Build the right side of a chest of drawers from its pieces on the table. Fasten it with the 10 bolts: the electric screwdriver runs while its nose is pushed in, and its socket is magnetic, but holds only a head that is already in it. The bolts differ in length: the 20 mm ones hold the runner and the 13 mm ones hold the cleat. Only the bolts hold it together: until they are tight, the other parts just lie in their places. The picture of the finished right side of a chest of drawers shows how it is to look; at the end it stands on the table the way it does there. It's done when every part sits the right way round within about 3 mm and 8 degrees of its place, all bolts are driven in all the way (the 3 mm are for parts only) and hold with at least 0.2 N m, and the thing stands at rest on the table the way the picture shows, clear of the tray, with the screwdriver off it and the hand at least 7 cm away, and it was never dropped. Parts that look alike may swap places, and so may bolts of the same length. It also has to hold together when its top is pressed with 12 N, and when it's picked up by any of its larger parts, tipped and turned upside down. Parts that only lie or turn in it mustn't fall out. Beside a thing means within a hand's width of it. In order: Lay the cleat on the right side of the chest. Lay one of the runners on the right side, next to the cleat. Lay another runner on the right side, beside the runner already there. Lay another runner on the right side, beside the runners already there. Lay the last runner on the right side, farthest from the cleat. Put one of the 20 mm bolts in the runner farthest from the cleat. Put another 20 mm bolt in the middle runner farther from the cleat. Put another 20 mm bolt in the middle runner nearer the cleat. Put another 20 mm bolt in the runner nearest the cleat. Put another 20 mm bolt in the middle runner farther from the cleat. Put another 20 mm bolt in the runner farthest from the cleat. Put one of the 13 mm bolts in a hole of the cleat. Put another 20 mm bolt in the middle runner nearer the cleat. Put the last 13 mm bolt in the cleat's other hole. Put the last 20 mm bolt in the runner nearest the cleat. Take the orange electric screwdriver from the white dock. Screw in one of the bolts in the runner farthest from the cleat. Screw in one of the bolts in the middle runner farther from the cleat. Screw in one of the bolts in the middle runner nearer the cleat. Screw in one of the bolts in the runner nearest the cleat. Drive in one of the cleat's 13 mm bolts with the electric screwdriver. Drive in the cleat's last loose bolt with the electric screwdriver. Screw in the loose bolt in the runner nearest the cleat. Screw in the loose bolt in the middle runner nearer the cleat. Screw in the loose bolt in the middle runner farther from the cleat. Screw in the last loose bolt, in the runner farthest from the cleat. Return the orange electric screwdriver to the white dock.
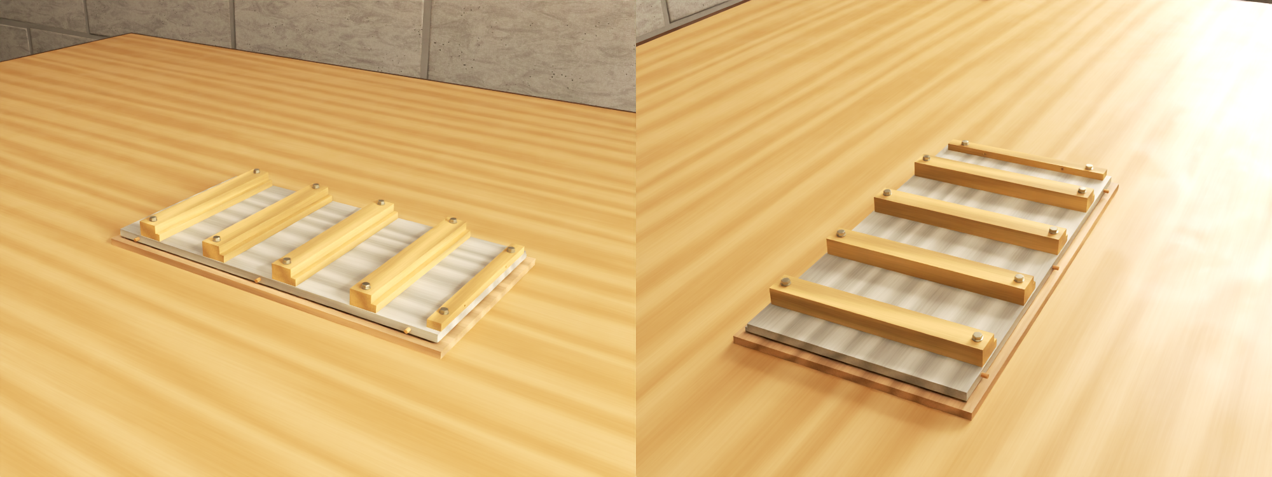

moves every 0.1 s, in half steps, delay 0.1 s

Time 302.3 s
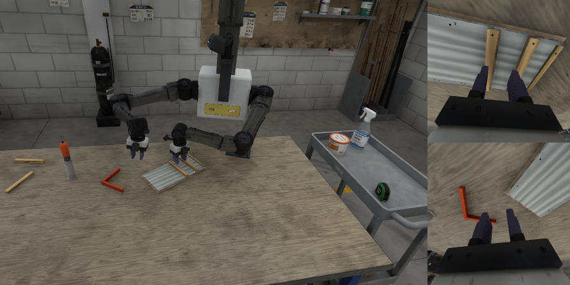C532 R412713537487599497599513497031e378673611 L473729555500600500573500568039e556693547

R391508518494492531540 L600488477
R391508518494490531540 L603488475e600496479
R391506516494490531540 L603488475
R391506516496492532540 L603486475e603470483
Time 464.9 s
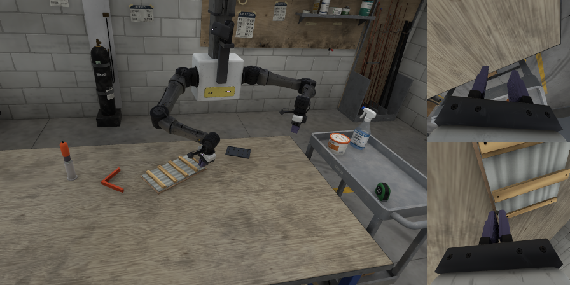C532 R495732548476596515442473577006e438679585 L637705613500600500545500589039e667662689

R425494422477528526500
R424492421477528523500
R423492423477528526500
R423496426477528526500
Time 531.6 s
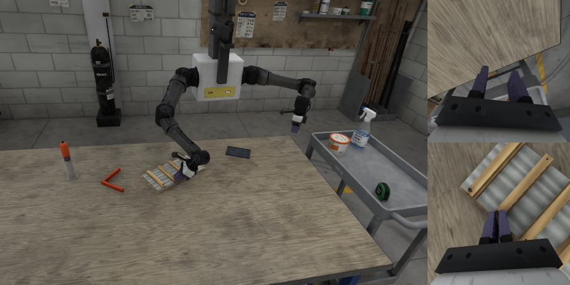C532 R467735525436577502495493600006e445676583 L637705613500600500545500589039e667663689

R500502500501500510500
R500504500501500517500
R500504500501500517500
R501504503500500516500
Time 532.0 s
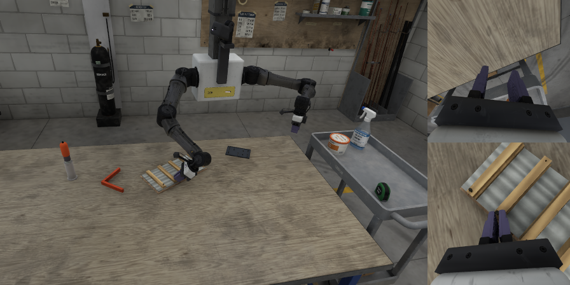C532 R467736525429571502496493600006e450677582 L637705613500600500545500589039e667663689

R500502500500500512500
R499504502
R499504502
R499502502500500500504
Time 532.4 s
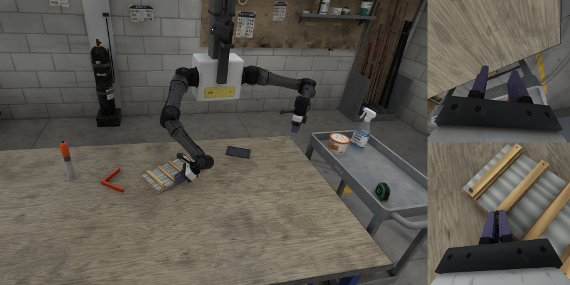C532 R467736525425566502496492600006e452678582 L637705613500600500545500589039e667663689

hold
R499500502500502500508
hold
R500500500500500500500
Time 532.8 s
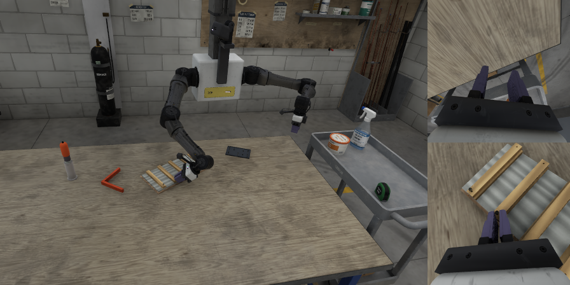C532 R467737525425566503497492600014e452678582 L637705613500600500545500589039e667663689

R501496498
R503490499e499486497
R508482507502498497500
R516478517506492494500
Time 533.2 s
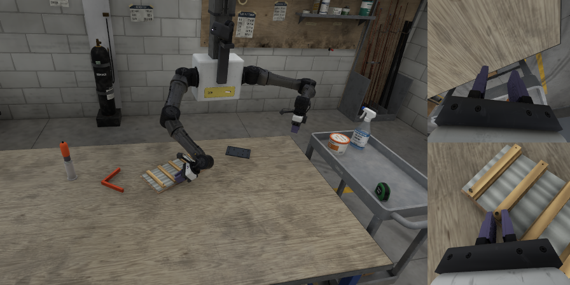C532 R467735525425566503497492600014e451676582 L637705613500600500545500589039e667662689

R531480533513486487500e475478499
R547486550517482480500e474468496
R559492561522478476500e477462495
R567500571527474472500
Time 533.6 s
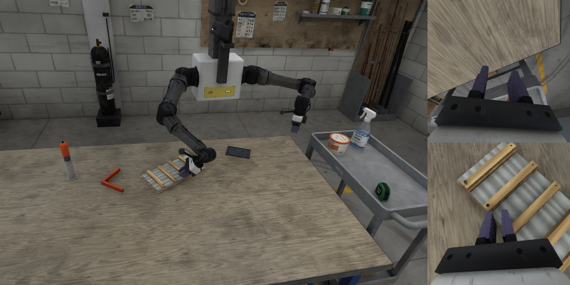C532 R475732533433574501484484597014e446670581 L637705613500600500545500589039e667663689

R571502576528472470500
R572504578528472470500
R570502577528472470500e491504504
R571502576529472468500
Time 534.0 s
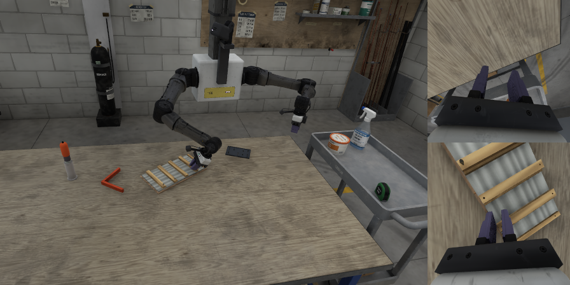C532 R490732549449586504460472587014e443670582 L637705613500600500545500589039e667663689

R574502575529472468500
R573504577528472470500
R573500579528472470500
R572500581529474468500e513518501
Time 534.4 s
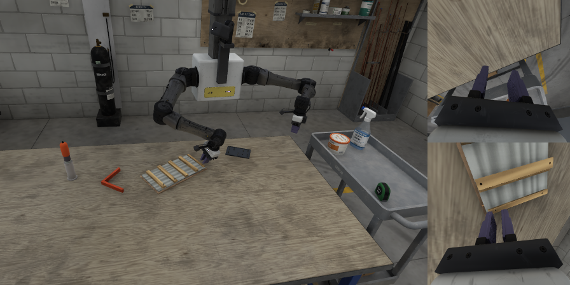C532 R505732565467593513437468570014e444673582 L637705613500600500545500589039e667662689

R572500578528474470500
R573500577526472469500
R575500578526472469500
R573498577528472470500
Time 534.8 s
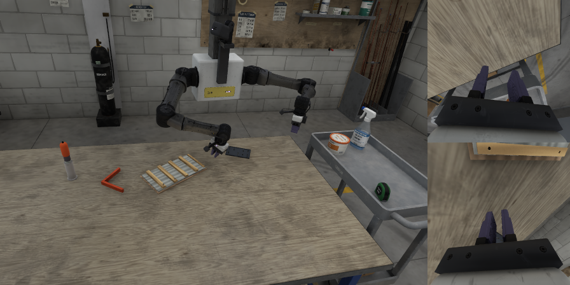C532 R521732581484595527417473549014e448678583 L637705613500600500545500589039e667662689

R572496578529472468500
R570496577528472470500
R568498576528472470500
R565500574525474471500
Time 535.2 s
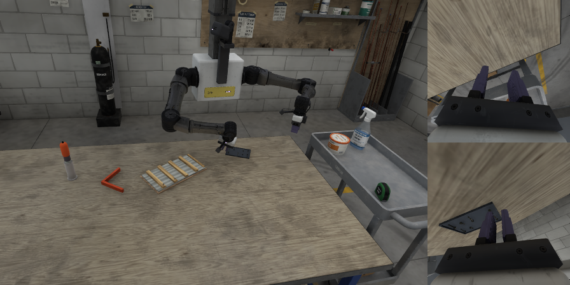C532 R536731598497590543405484526014e457686585 L637705613500600500545500589039e667662689

R557504565523478474500
R544508550517482480500
R528512531510488487500
R514512515506494494500
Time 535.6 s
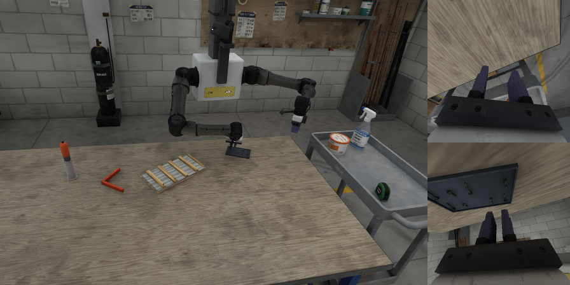C532 R547732611504583556400499509014e463693587 L637705613500600500545500589039e667662689

R504508505
hold
hold
hold
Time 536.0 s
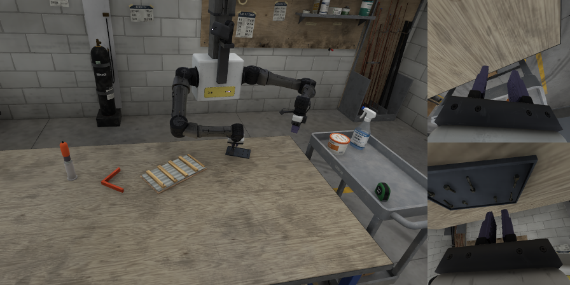C532 R548734612505582558400500508014e464694588 L637705613500600500545500589039e667662689

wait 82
R500504500
R500510500500502500500
R500518500
R500524500500502500500
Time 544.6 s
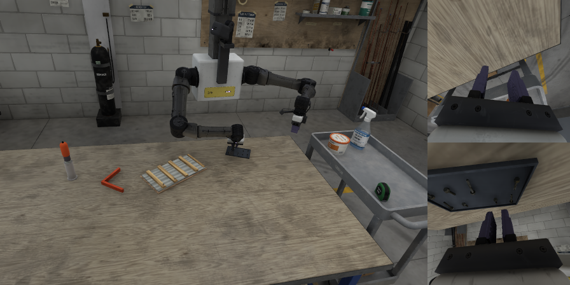C532 R548736612505582558400500509014e464695588 L637705613500600500545500589039e667662689

R500524500500502500500
R500520500
R500514500
R500510500
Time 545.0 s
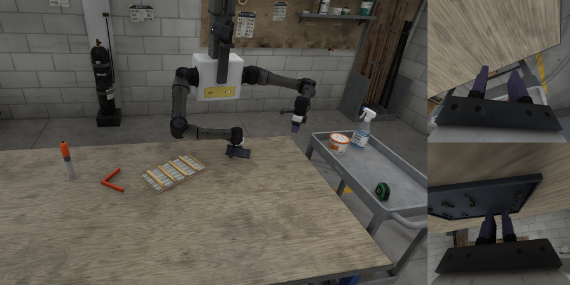C532 R548740612505582558400500510014e464697589 L637705613500600500545500589039e667662689

R500506500
hold
R500504500500500500495
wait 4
R502504501500500500497
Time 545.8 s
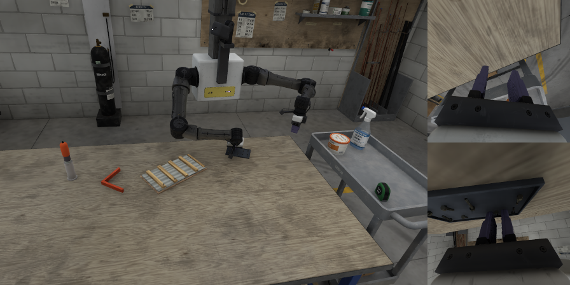C532 R548740612505582558400500509009e464698589 L637705613500600500545500589039e667662689

hold
hold
hold
R500504500500500500497
